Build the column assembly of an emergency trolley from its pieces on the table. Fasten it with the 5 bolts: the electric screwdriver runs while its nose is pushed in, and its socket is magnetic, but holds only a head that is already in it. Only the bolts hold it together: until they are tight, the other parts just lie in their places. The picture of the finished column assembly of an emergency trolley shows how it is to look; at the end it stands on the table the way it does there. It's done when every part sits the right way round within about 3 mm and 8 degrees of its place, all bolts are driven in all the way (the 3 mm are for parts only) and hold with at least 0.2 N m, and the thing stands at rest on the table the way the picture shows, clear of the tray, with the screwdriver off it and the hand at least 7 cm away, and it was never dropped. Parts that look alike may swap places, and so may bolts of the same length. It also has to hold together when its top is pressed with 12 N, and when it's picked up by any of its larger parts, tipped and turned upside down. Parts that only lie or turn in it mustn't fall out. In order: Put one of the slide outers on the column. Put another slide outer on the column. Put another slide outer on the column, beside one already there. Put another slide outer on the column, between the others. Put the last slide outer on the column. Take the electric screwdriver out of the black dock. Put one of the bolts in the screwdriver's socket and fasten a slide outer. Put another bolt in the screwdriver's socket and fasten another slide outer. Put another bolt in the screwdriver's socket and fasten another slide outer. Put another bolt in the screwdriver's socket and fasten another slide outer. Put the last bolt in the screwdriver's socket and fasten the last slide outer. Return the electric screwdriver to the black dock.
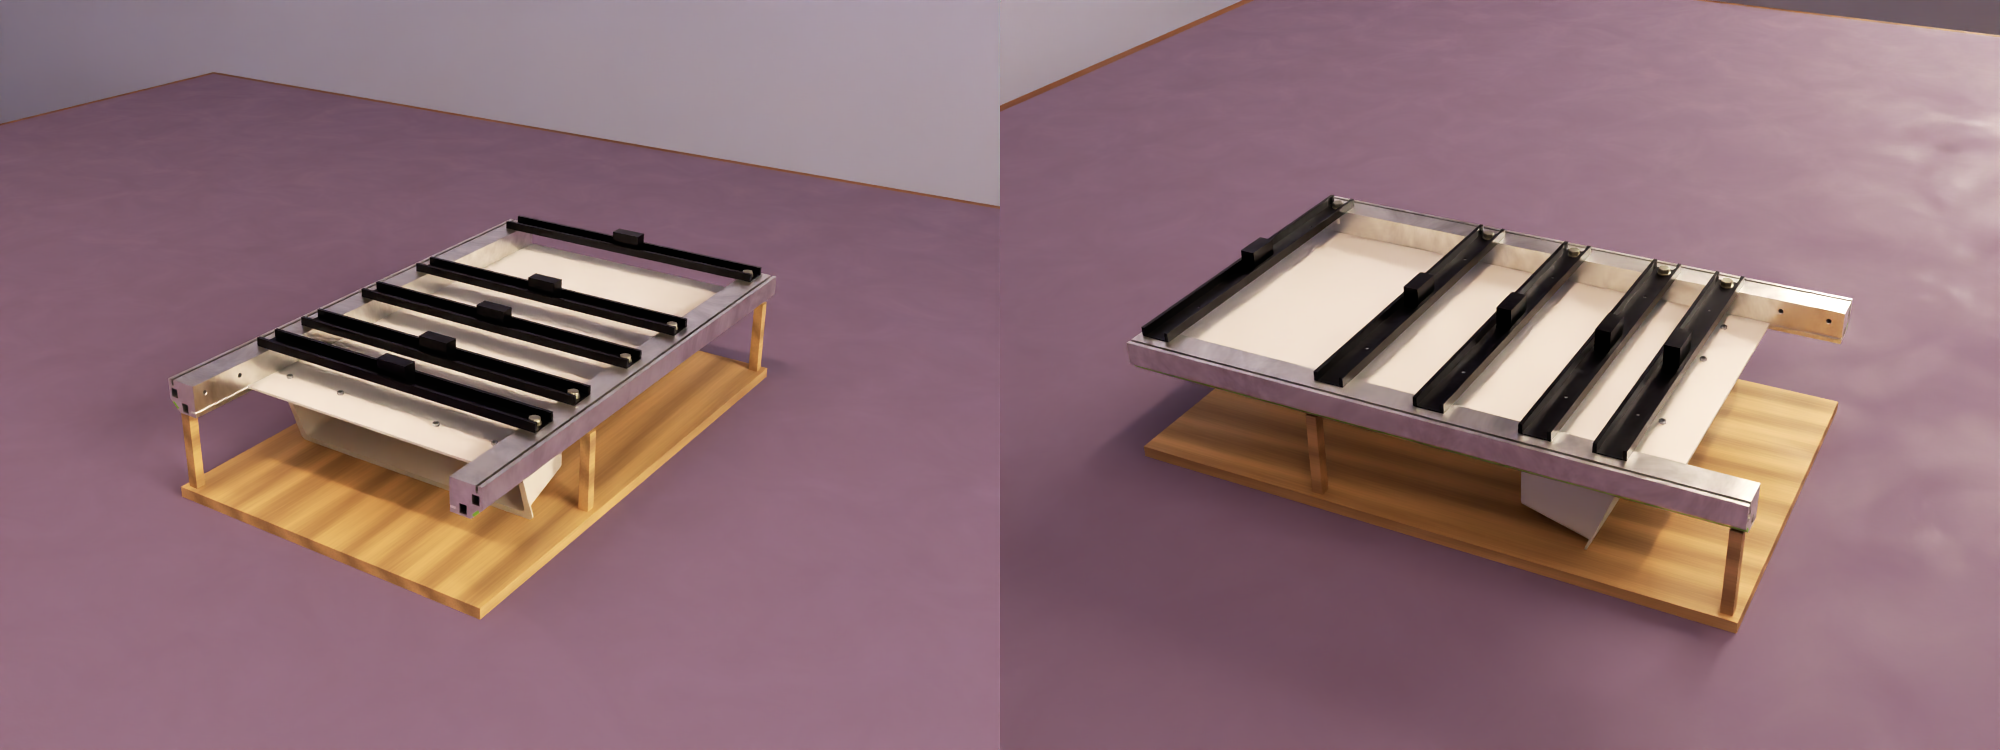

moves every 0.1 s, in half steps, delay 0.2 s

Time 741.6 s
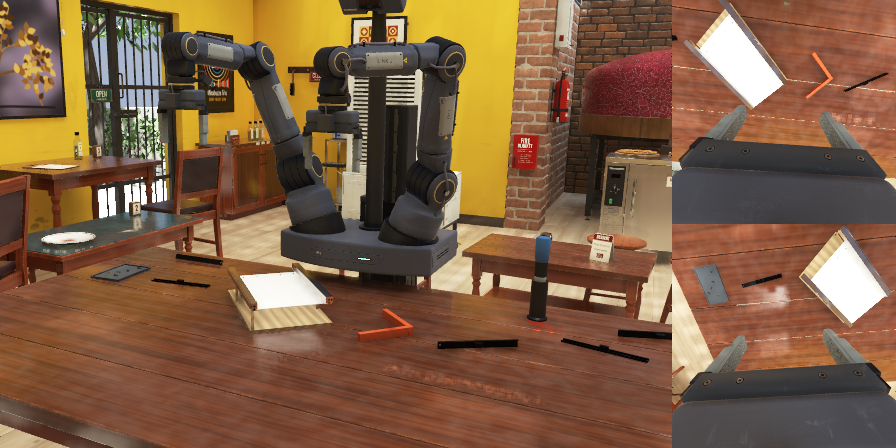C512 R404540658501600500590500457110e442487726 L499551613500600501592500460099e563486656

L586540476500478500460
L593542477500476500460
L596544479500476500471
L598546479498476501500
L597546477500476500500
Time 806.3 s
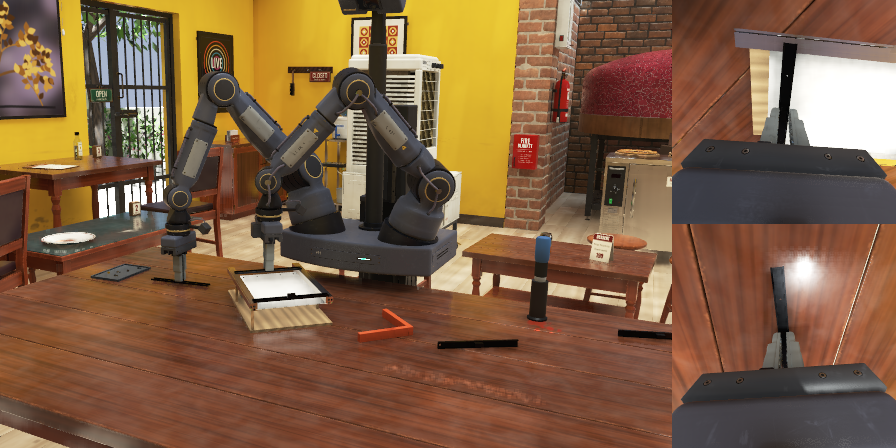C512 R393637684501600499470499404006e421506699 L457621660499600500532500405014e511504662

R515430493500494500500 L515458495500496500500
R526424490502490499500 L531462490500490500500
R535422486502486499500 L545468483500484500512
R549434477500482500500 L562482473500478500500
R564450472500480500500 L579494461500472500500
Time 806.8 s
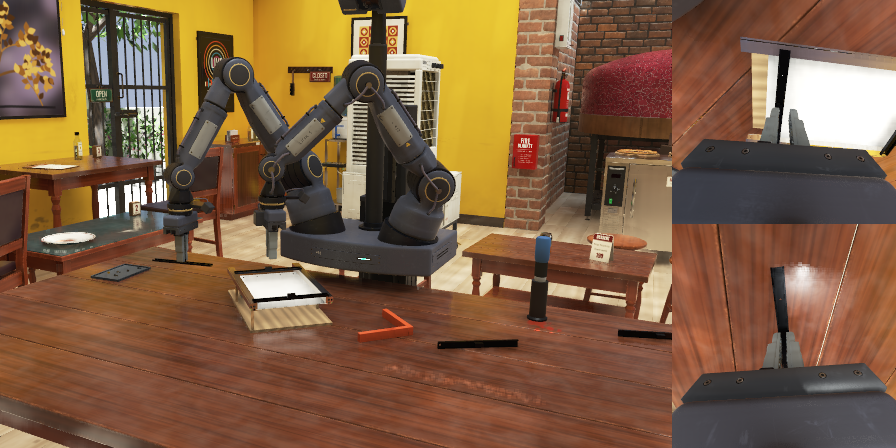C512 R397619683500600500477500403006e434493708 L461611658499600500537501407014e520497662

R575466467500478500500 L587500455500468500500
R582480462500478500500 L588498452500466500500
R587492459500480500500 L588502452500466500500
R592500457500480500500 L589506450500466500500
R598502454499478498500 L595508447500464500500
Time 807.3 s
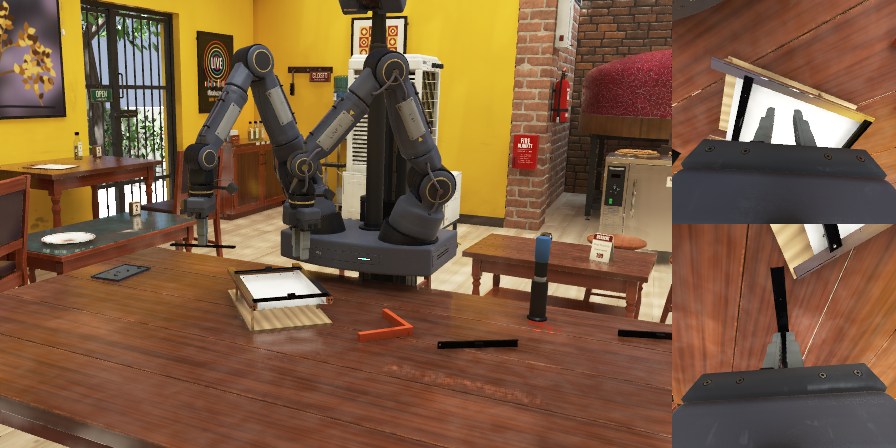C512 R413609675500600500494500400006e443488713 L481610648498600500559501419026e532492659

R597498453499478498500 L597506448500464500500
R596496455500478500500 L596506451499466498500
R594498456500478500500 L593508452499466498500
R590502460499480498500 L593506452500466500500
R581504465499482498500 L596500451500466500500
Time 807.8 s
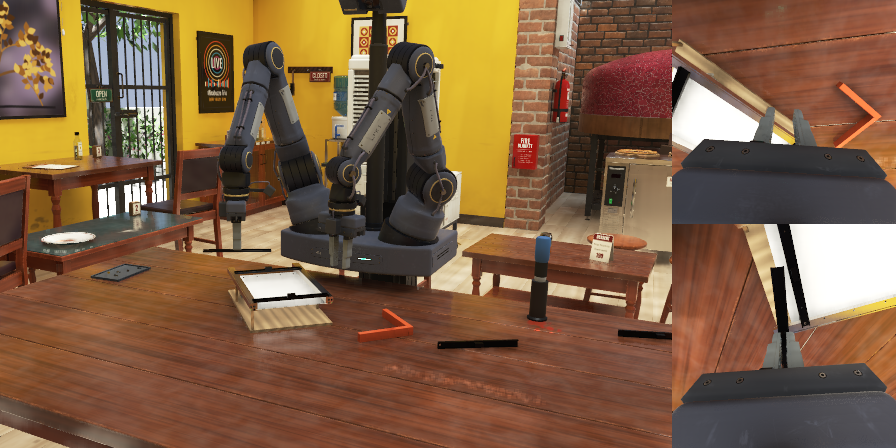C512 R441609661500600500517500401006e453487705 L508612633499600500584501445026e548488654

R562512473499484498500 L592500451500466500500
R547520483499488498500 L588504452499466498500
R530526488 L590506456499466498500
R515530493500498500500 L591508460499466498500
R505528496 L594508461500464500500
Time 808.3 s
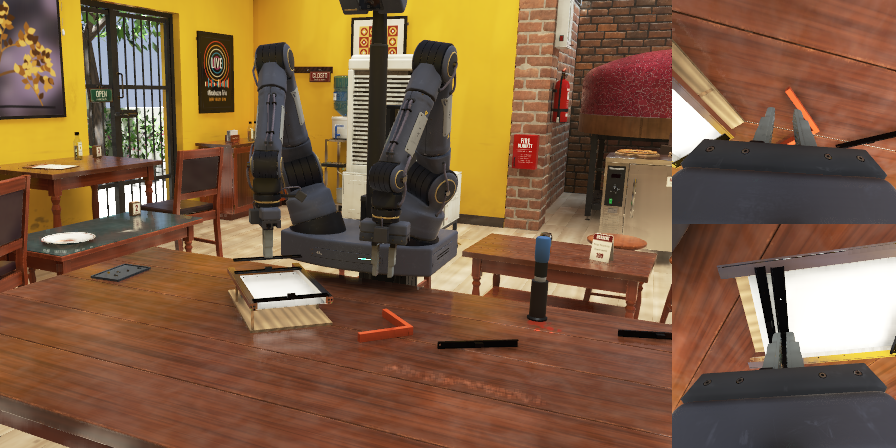C512 R458612654501600500530500405006e459488697 L531614620498600500596502473026e559488651

R500524500 L599506461500464500500
R498516501 L598506465499466498500
R498508501 L597506470499466498500
L595504478500466500500
L597502486500466500500
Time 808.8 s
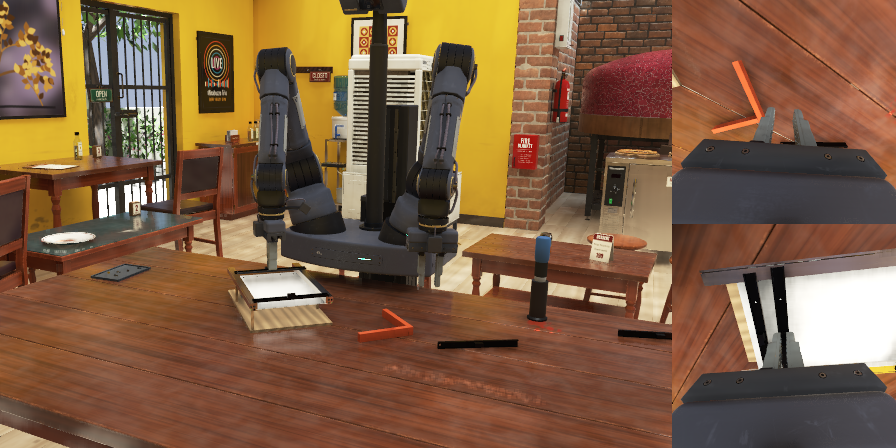C512 R460619652501600500531500405006e460492689 L560616608499600499600501509026e571490647

L601502488499464498500
L601504488499466498500
L605506489500466500500
L604508491500466500500
L606510495502464499500
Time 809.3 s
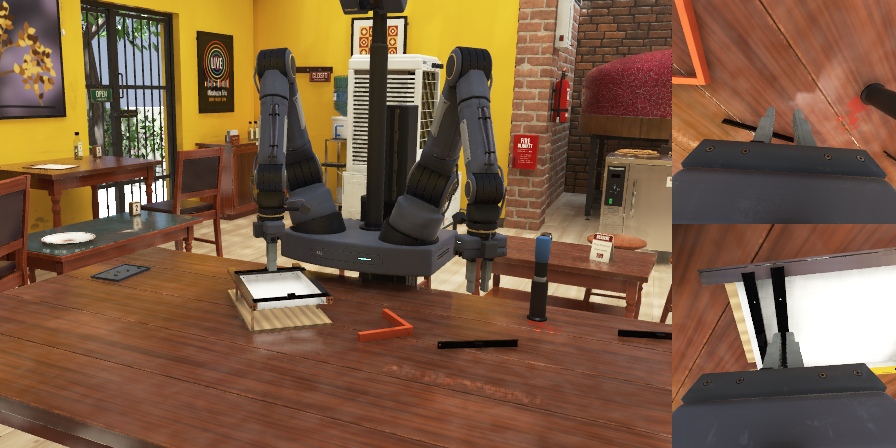C512 R460619652501600500531500405006e460492689 L584617604499600499593501538026e579492646

L602508497501466497500
L599502496499466498500
L597500495500466500500
L599502494500466500500
L603504489499464498500
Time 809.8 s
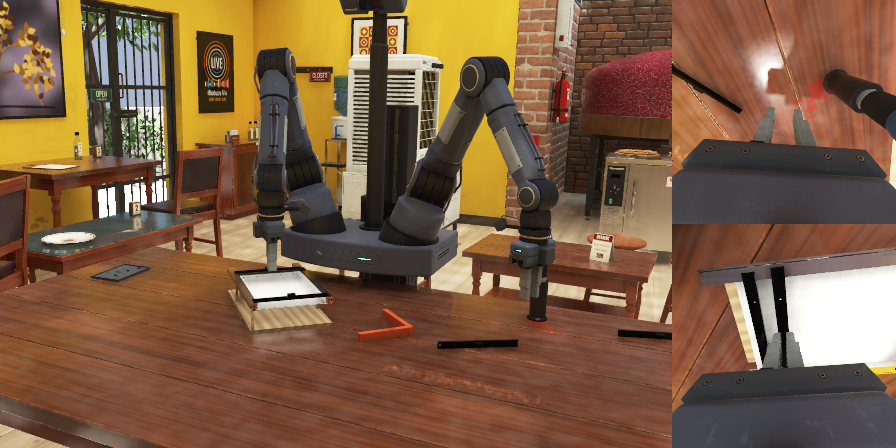C512 R460619652501600500531500405006e460492689 L616619602499600500573501568026e589499639

L602506488499466498500
L603508489500466500500
L604508491500466500500
L604508491499466498500
L596506493499466498500
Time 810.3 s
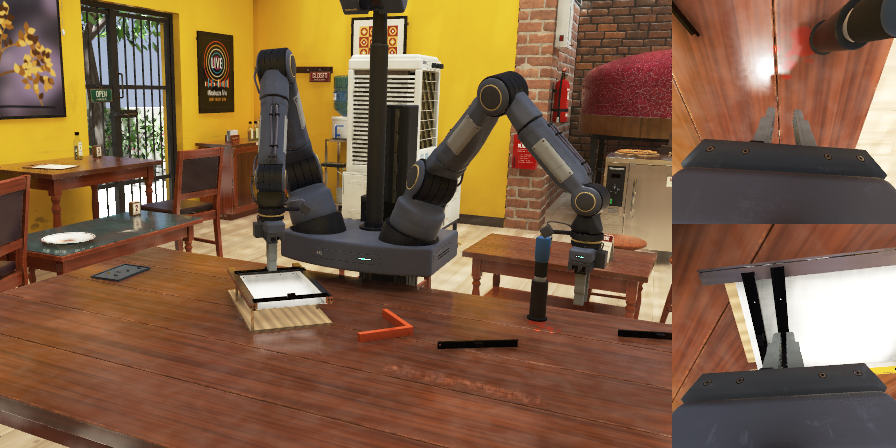C512 R460619652501600500531500405006e460492689 L641621599499600500550501587026e597508632

L590504494499468498500
L577510495499474498500
L564520499499478498500
L542530500500484500500
L528536503500490500500
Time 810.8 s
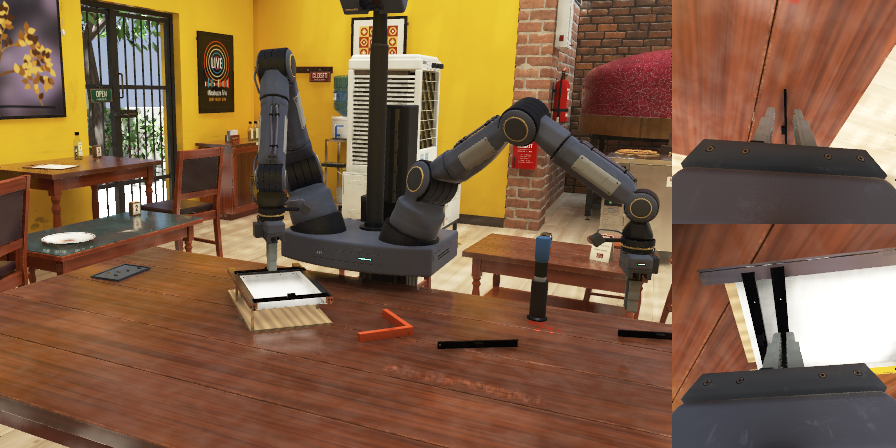C512 R460619652501600500531500405006e460492689 L667624596500600500522500598026e609523627

L512534503
L504528503
L501518502
L501510502
hold
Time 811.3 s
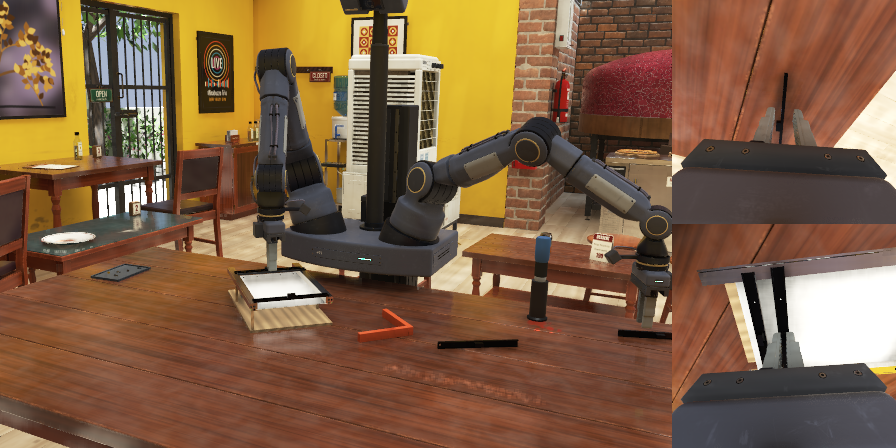C512 R460619652501600500531500405006e460492689 L674633596500600500514500599026e614533625

hold
hold
hold
hold
hold
L499498503
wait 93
R499500503 L496500502
R500502500498498501500 L496504502
R500506500 L492508502
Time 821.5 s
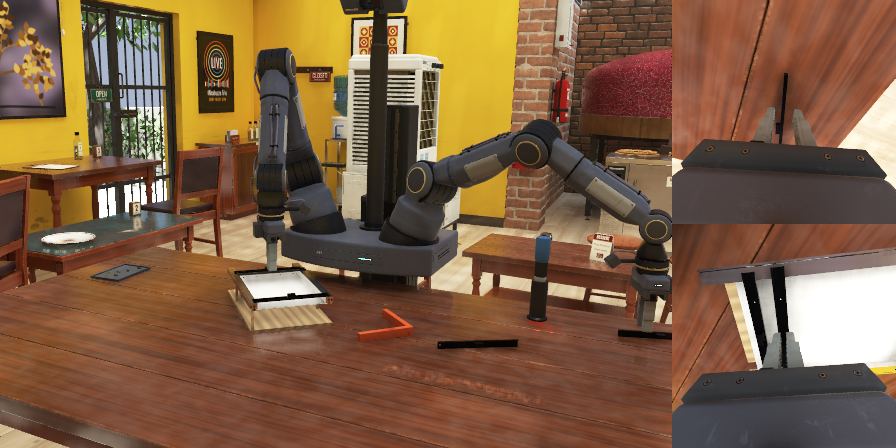C512 R460619652501600500531500405006e460492689 L674634596500600500514500599026e614534624

R498508501 L487512501497498499500
R496506502 L489514501e493506490
R499504503 L494514501
R499502503 L495512503
L495508503
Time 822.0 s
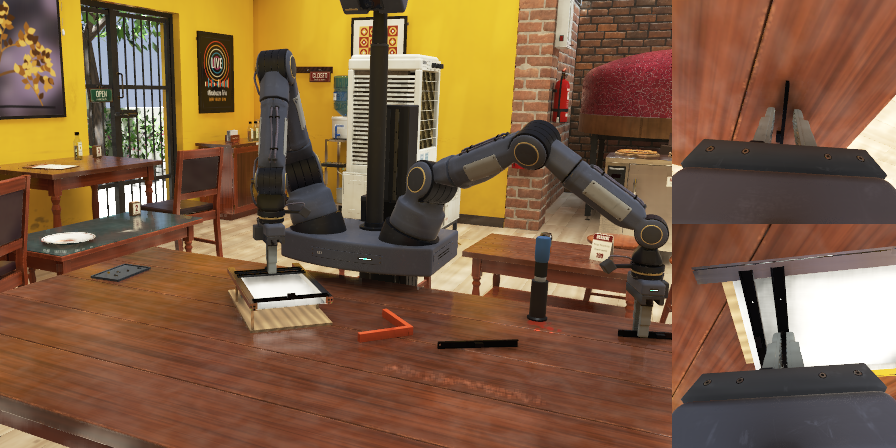C512 R460621652500600500532500405006e460493688 L672638596500600499513501599026e613534623

hold
hold
L499498503500500500474
hold
hold
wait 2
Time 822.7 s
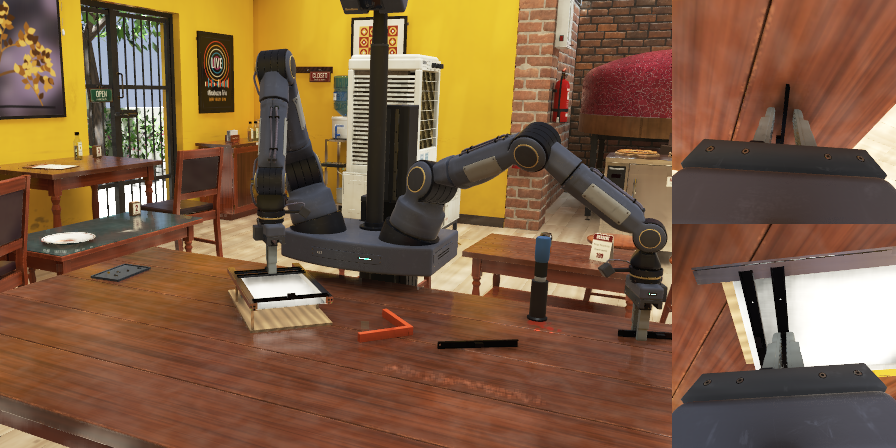C512 R460621652501600500532500405006e460493688 L672639596500600499513501599026e613535623

hold
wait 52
R499502503500500500514
R499502503500500500507
hold
hold
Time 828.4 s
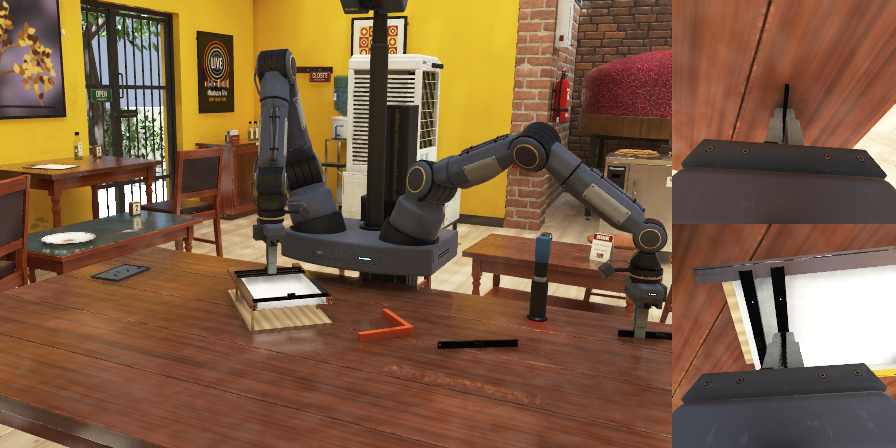C512 R460621652500600500532500405006e460493688 L672639596500600499513501599004e613535623

hold
R501498502
hold
hold
L501496502
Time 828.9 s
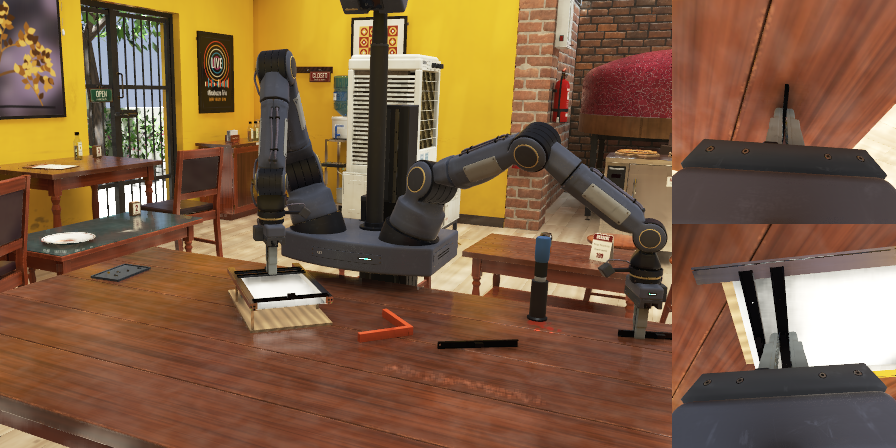C512 R460621652500600500532500405013e460493687 L672639596500600499513501599004e613535623

R499496503 L500490500
R499490503 L499480503
R499482503 L499468503
R500472500 L495458504501502502500
R505460496497496499500 L482448504502504504500
R512452492496492497500 L463448506501508506500
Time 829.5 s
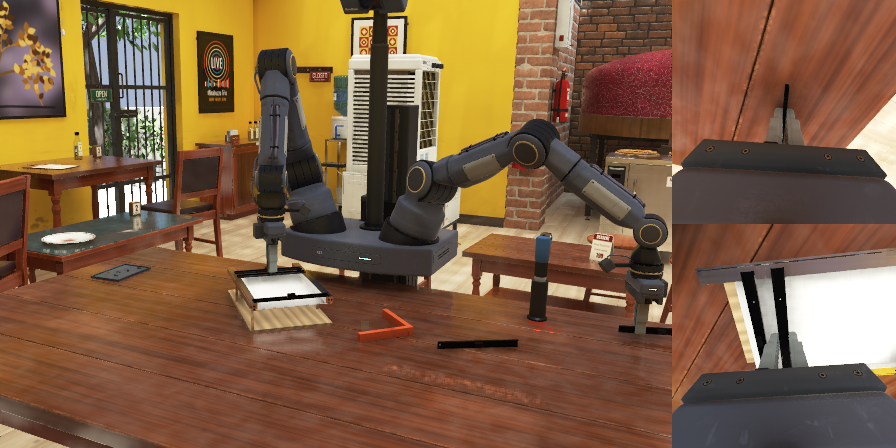C512 R460618652500600500532500405013e460491691 L672635596500600499513501599004e612531624

R518450487497488495500 L442454509501516511500
R527452478495482494505 L428464511500520515500
R537456465492474493500 L409472507500524518500
R542460458491470491500 L398478503500528520500
R545464459490468489500 L399482496500528520500
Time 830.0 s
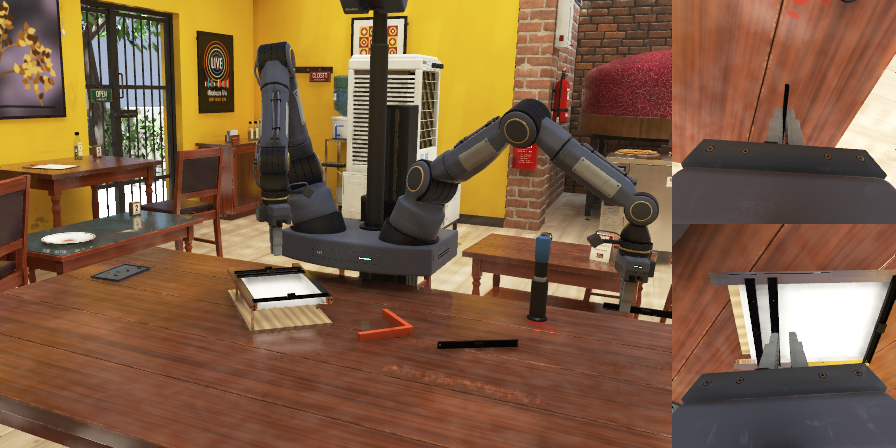C512 R464607648504600497540496409013e459487699 L660624597492600500524502597004e607521627

R549464458490466487500 L397482493499528521500
R551464454490466487500 L393482493497528521500
R551466454490466489500 L393482493495528522500
R550466457490464489500 L396482491495528522500
R549464458490464487500 L397480488495526522500
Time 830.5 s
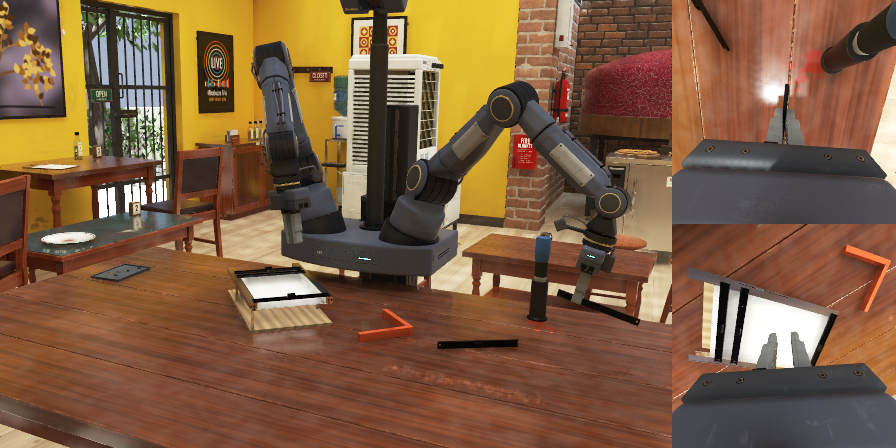C512 R477597636516598491565483426018e456488699 L632619596474597503547510588004e600511631

R547462458490466487500 L396478485493526523500
R549462458490466487500 L393476484492526521500
R550462457488466488500 L391474484490526522500
R549466459490468489500 L394474490490524522500
R549470464490468489500 L394476501489524523500
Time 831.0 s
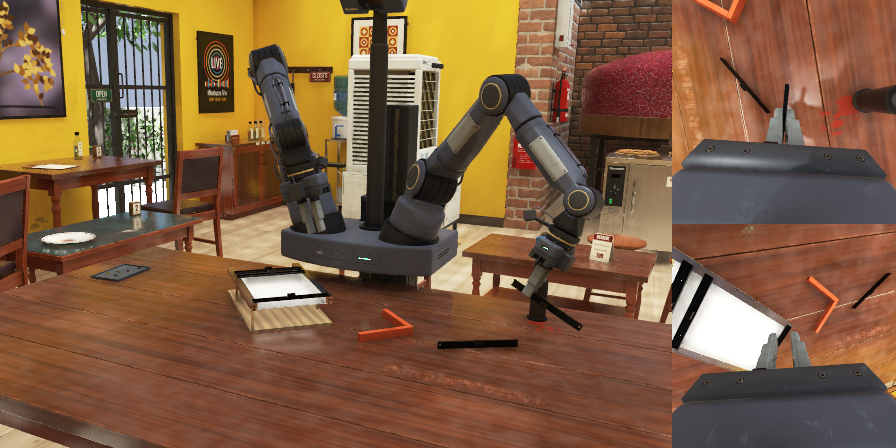C512 R491587623530595490583469454018e454491694 L603614592456590507565526572004e596506633

R543480469491474491500 L398478514489524523500
R537494476494480492500 L404478525489524523500
R531506481495486494500 L406478535487524524500
R522516490496492497500 L412476543485522525500
R514518498 L415474550484520523500
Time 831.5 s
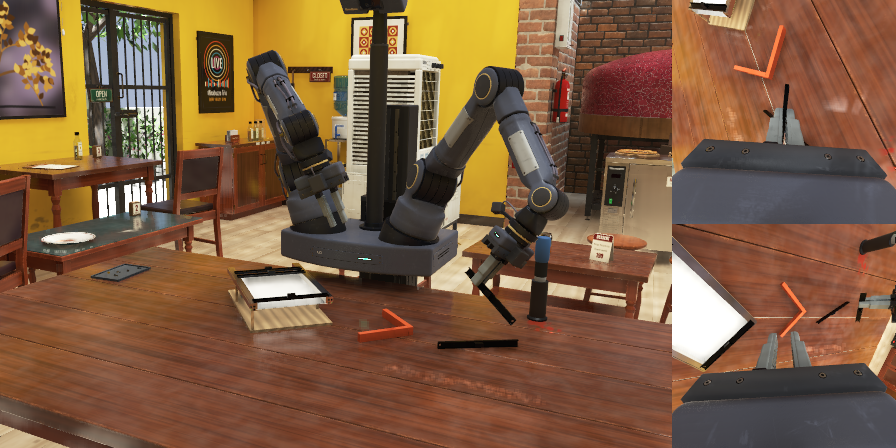C512 R504581613540591492589459480018e454496685 L575608593440580510572547552004e593502636

R508516503 L415474555484520523500
R504510503 L415474555484520523500
L411472555483520525500
L410474553482518524500
L408476549482516524500
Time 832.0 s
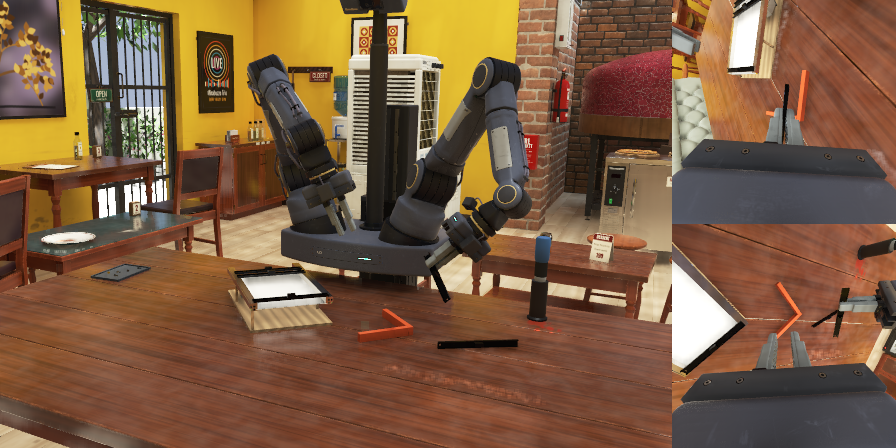C512 R507585611542591493589458483018e455498681 L551602606426567513567568529004e593498643

L407476546481516525500
L403476543481516525500
L407478537482514522500
L423482525484512518500
L443486515487508515500
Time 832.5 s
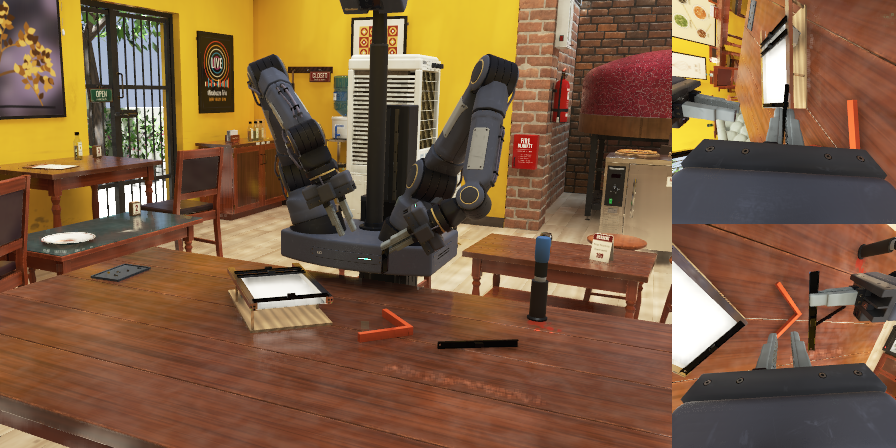C512 R508585611542591492589457483018e455498681 L525596618415551515552585505004e592497643

L462490509492504511500
L478492504494502507500
hold
L496498502
hold
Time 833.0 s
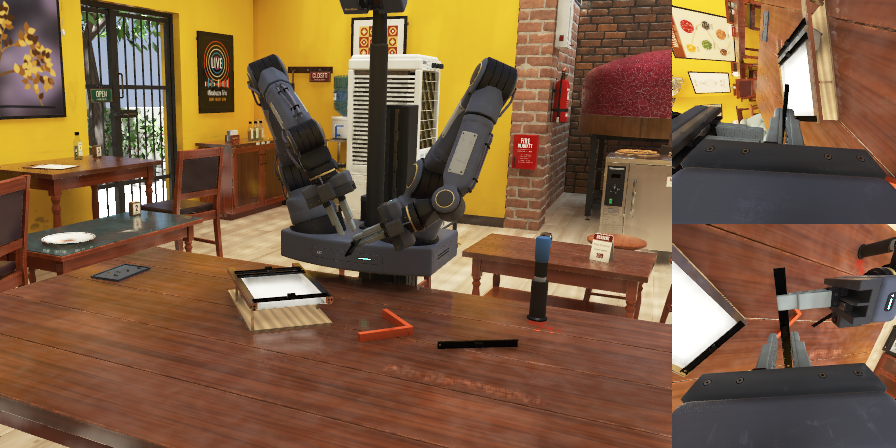C512 R507585611542591492589457483018e455498681 L511593622411542516541591493004e591499639

hold
L501498502
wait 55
R499500503
R503504501499498498500
R505510502
R507514501501500497500
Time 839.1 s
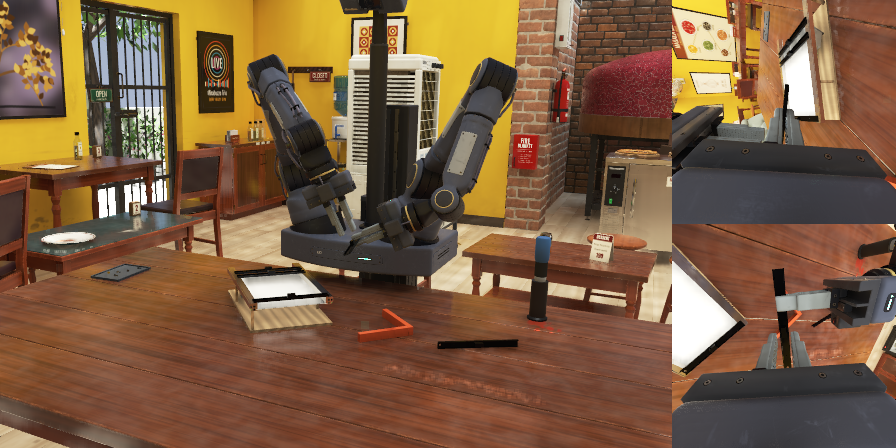C512 R508586611542590492589457483018e455498681 L511592622411542516541591493004e591499639

R509516500
R509516500
R507512501
R503508501
hold
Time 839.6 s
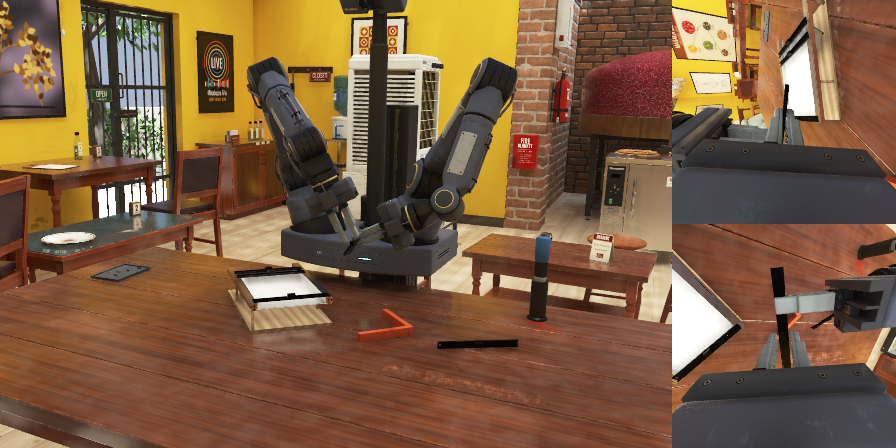C512 R510589611543590493588456484018e456500678 L511592622411542516541591493004e591499639

hold
R499498503500500500481
hold
hold
hold
hold
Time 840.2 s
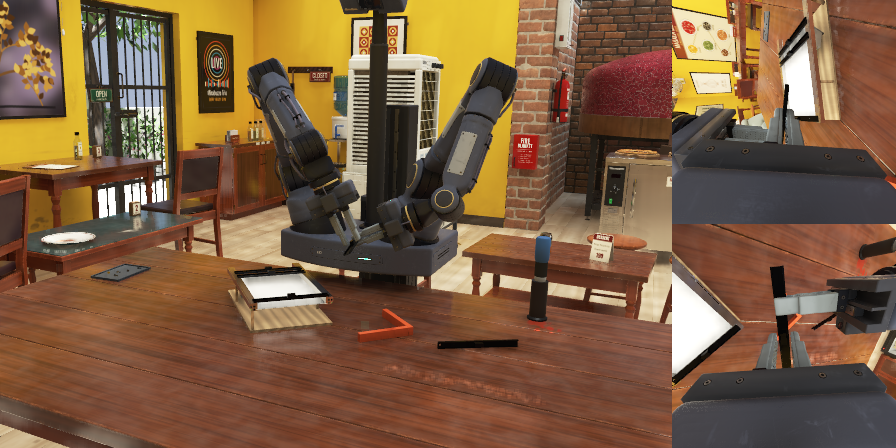C512 R510591610543590493588456484014e456500678 L511592622411542516541591493004e591499639

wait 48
L499498503500500500514
hold
hold
hold
hold
hold
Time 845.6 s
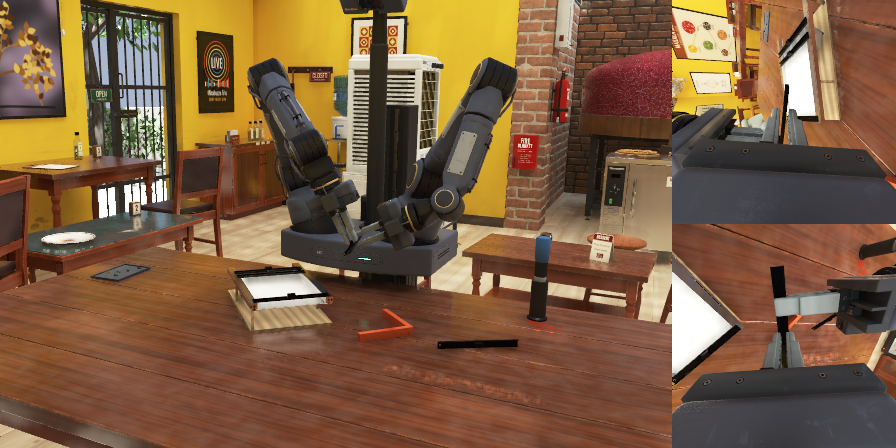C512 R510591611543590493588456484006e456500677 L511592622411542516541591493018e591499639

hold
L503498501
L511494499
L521488497
L530486497497502499500
R498500505 L540488495496504497500
R493502508500504500500 L547492491496508495500
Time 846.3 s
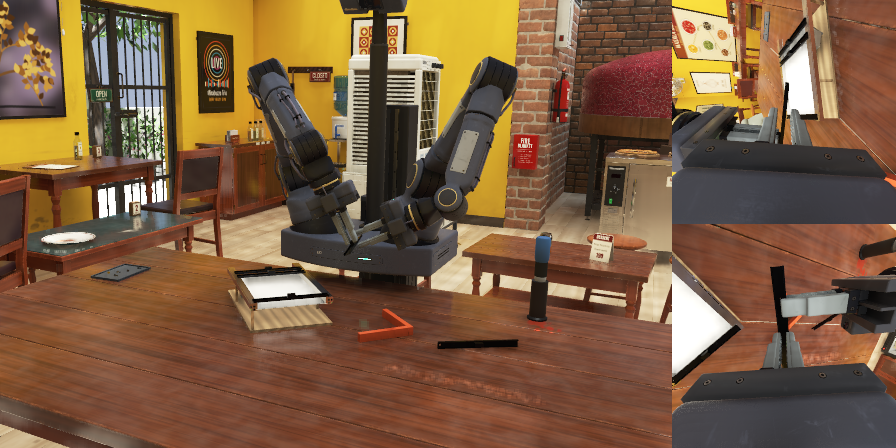C512 R510591611543590493588456484006e456500677 L514591621411542516541591493018e592498642

R485504509502508504500 L551498485492512493500
R478506515504514505500 L546506481488516488508
R468510521505520506500 L546516476484520485500
R459512526507526510500 L547522474482524484500
R454514528508530512500 L551528472481526482500
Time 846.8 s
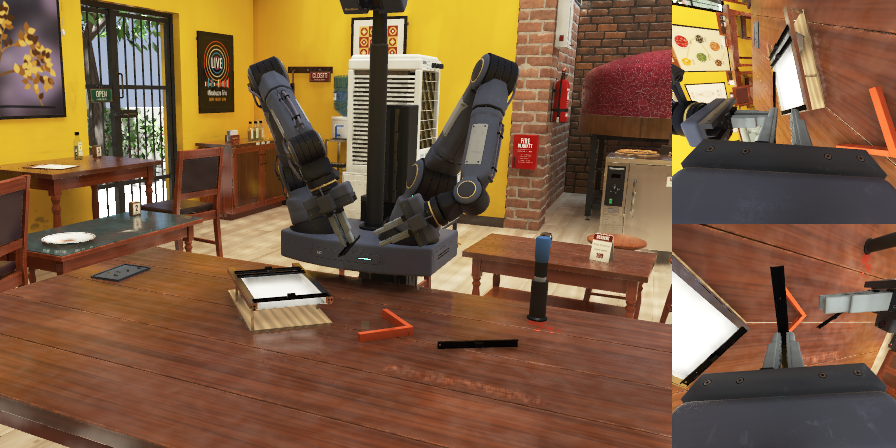C512 R507592612541591492588458477006e456499679 L526590617415549521546587483018e593496645

R451514532510530511500 L554530473478526482500
R450514530510530511500 L550528475478524482500
R447514529510532511500 L551530472479526479500
R448516531510532511500 L552530469480526481500
R451520532510530511500 L549528468480526481500
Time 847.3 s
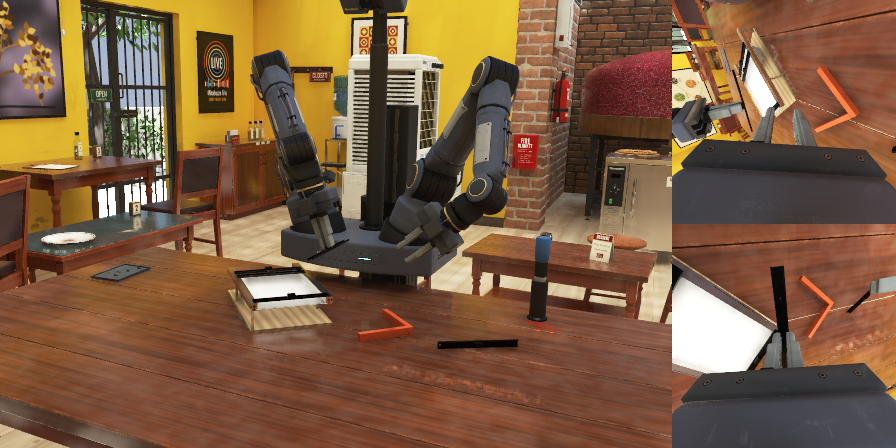C512 R493597620528595490580471448006e458493687 L542599609432568529552572454026e592499640

R450518534508532512500 L552528469480526481500
R448516535508532512500 L554526468478526481500
R447516533510532513500 L556526469478526481500
R450518530510530513500 L555524470480524481500
R453518531510530511500 L554526468480524481500
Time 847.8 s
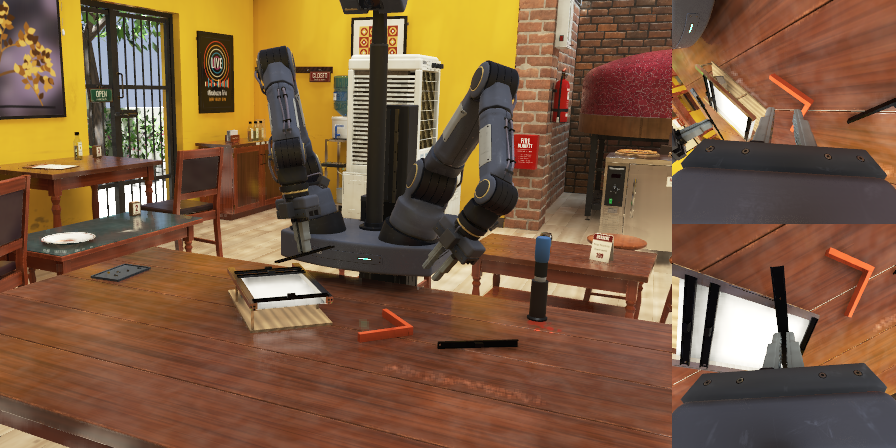C512 R479602629515599491563484424006e461491691 L557607599453584529548551429026e591501636

R453518533510532511500 L552526469478526481500
R455518532507530510500 L553524471478526481500
R463520526506524508500 L555522470480524481500
R470524521506518508500 L557524467479526479500
R480528514505512506500 L554526464480526481500
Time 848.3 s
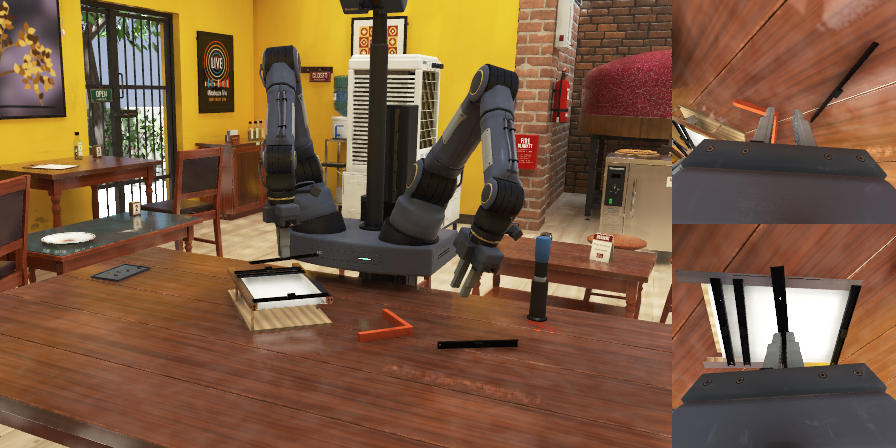C512 R468607636504600497542496409006e464490691 L570614592473594521537531412026e591503634

R489530510502508504500 L549524464481524482500
R496532506 L544524466481522482500
R499528503 L538526473482520484500
R501522502 L529532482486516489500
R501512502 L519536489492510493500e493520479
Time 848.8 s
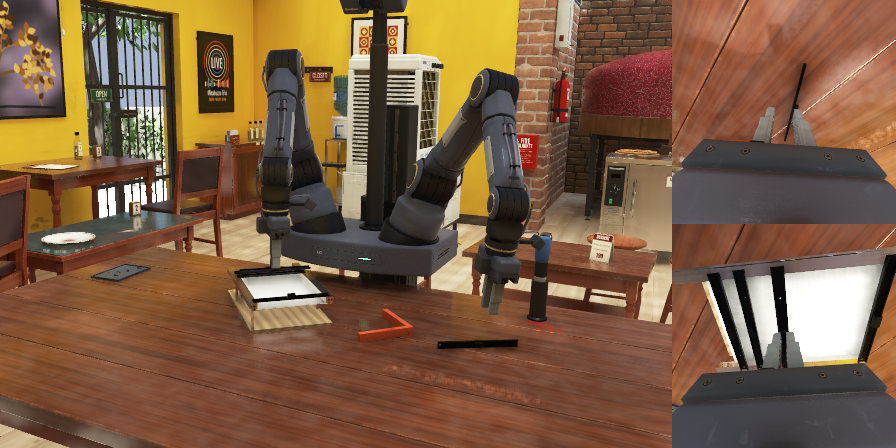C512 R463615639499600500532501405006e466493686 L584621582493599508519509402026e590505631

R501508502 L511540495496504495500
L504536498
L501528502
L500518504
L500510504
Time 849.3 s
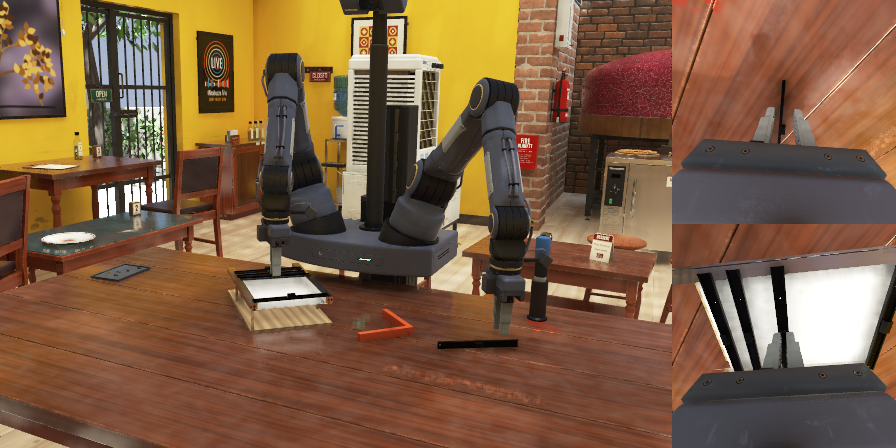C512 R463619639499600500532500405006e466495683 L589632578500600501511501401026e589511625

hold
R499498503
hold
hold
hold
hold
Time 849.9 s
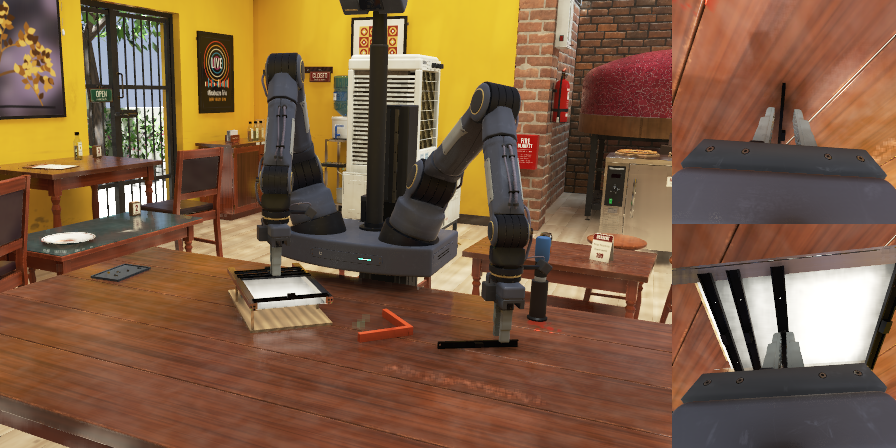C512 R463618639499600500532500405006e466495683 L589634578500600501511501401026e589512624

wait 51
R499500503 L499500503
R500502504499500498500 L497504504
R498506505 L496508506
R498508505 L496510506
R500508504 L495514504497500499500
R500504504 L494516505
R500502504 L496512506
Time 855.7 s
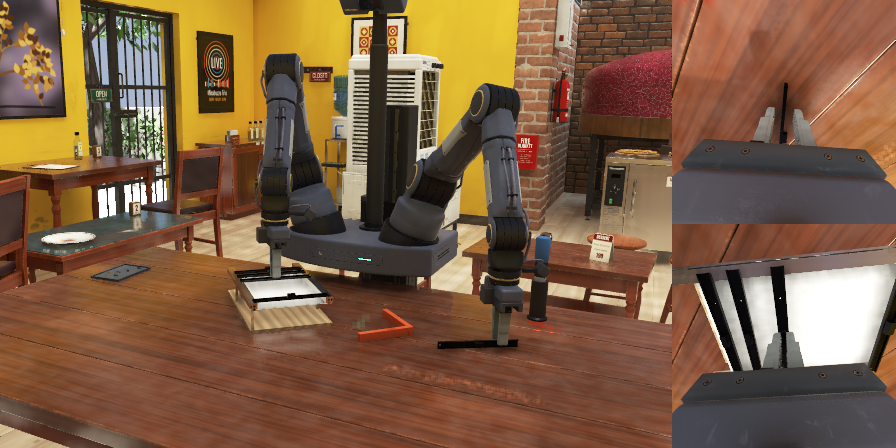C512 R463620639500600500532500405006e465495682 L589637579500600501511501401026e589513623

L499504503500500500500
R499500503 L501502502
hold
hold
L499498503500500500474
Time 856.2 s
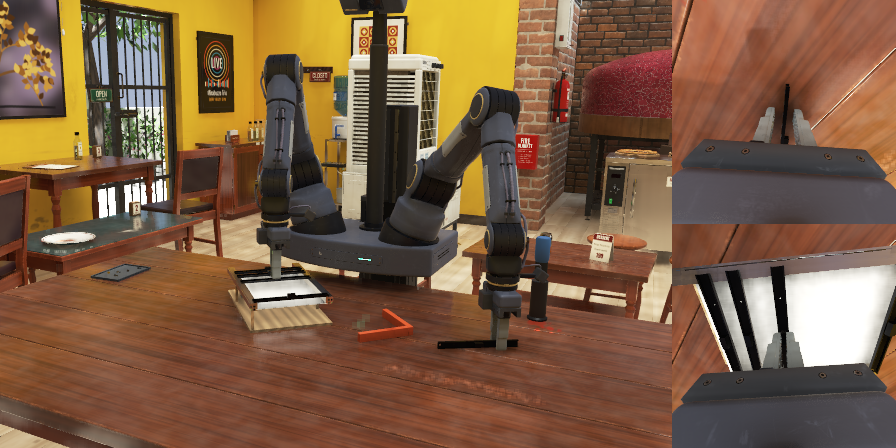C512 R463621640500600500532500405006e465496682 L589639579500600500511500401026e589515622

hold
hold
hold
hold
hold
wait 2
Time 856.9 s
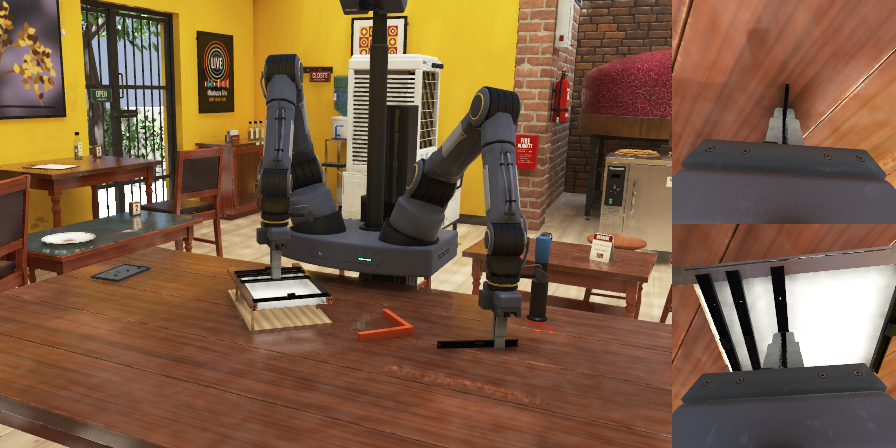C512 R463621640500600500532500405006e465496682 L589639579500600500511500401005e589515622

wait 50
R499500503498500501514
R499500503498500501507
R499500503500500500500
hold
R498498501 L498494501
R499496503 L498488501
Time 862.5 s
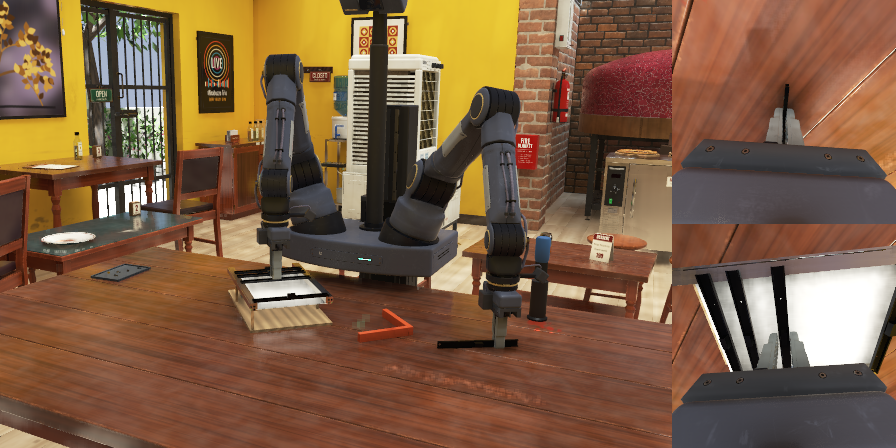C512 R463621640500600500532500405013e465496682 L589639579500600500511500401004e589515622

R499490503 L500480500
R499482503 L501468502
R500470500 L497456504498502501500
R504460500499502498500 L487448506496506500500
R508454498502506495500 L479446507492510502500
